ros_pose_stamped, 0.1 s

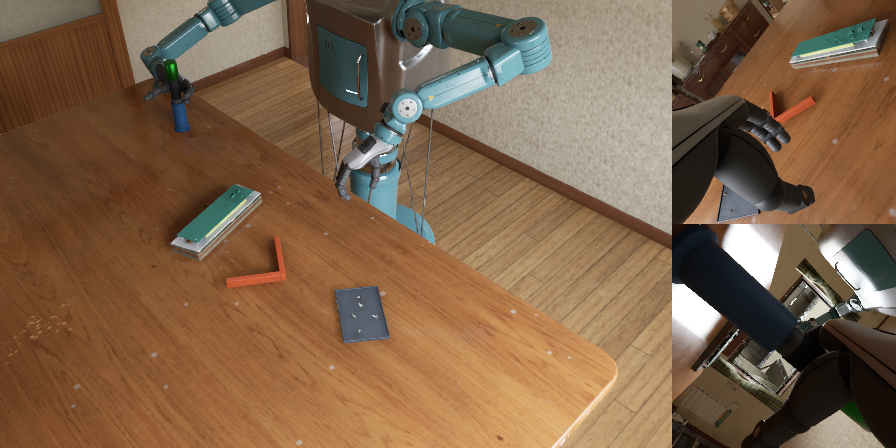R 524 -321 131, 77 64 -2, -64 77 3, 96, tips 15 -12 123, 21 106 124, 4 106 125. L 430 370 143, 0 0 -100, -96 27 0, 56, tips 15 -11 124, 21 -82 125, 4 -83 126. Base. Camera 1268 1230 1044, -51 -57 -64, -74 67 -1
right_pose: {position: {x: 0.5238, y: -0.3212, z: 0.1308}, orientation: {x: -0.234, y: 0.674, z: 0.247, w: 0.655}}
right_gripper: {position: 0.0960}
right_thumb: {thumb_x: 0.0151, thumb_y: -0.0118, thumb_z: 0.1231}
right_index: {index_x: 0.0213, index_y: 0.1057, index_z: 0.1242}
right_middle: {middle_x: 0.0044, middle_y: 0.1061, middle_z: 0.1255}
left_pose: {position: {x: 0.4298, y: 0.3701, z: 0.1429}, orientation: {x: -0.606, y: 0.796, z: 0.001, w: 0.001}}
left_gripper: {position: 0.0561}
left_thumb: {thumb_x: 0.0153, thumb_y: -0.0114, thumb_z: 0.1243}
left_index: {index_x: 0.0209, index_y: -0.0823, index_z: 0.1252}
left_middle: {middle_x: 0.0042, middle_y: -0.0826, middle_z: 0.1256}
base: {forward: 0.0000, left: 0.0000, turn_left: 0.000}

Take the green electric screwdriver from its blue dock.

right_pose: {position: {x: 0.5285, y: -0.3175, z: 0.1306}, orientation: {x: -0.233, y: 0.675, z: 0.246, w: 0.655}}
right_thumb: {thumb_x: 0.0150, thumb_y: -0.0116, thumb_z: 0.1233}
right_index: {index_x: 0.0212, index_y: 0.1060, index_z: 0.1245}
right_middle: {middle_x: 0.0045, middle_y: 0.1057, middle_z: 0.1254}
left_gripper: {position: 0.0567}
left_thumb: {thumb_x: 0.0151, thumb_y: -0.0112, thumb_z: 0.1250}
left_middle: {middle_x: 0.0042, middle_y: -0.0824, middle_z: 0.1248}
